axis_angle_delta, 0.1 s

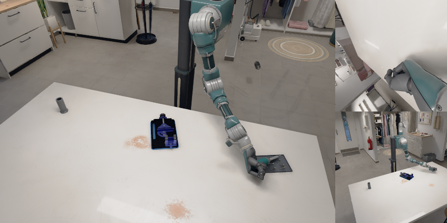R 573 -479 82, 94 -28 19, 7 -39 -92, 0, tips 36 65 101, 20 39 67, 5 36 69, -9 30 67, -22 30 68. Base. Camera 487 -1130 886, -40 63 -66, 84 54 0

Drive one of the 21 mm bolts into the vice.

position: 0.0 0.0 0.0; rotation: 0.15 0.99 -0.02 0.3; thumb: -0.2 0.2 0.0; index: 0.0 0.6 -0.9; middle: -0.1 0.6 -1.5; ring: 0.0 1.0 -1.9; little: 0.1 1.1 -2.3
base: 0.0 0.0 0.0
